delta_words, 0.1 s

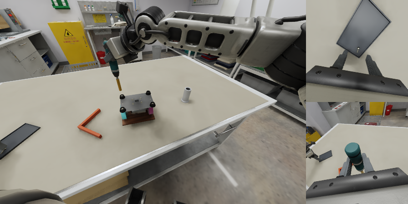R -156 131 398, -73 50 47, 54 0 84, 30. L -598 377 167, 0 100 0, 99 0 15, 56. Base. Head 13 42. Camera 423, 0 67 75, 100 0 0

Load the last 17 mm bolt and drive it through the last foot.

R up 1 tipaway 0 close 10 L right 0 tipaway 0 B500500500 E500500
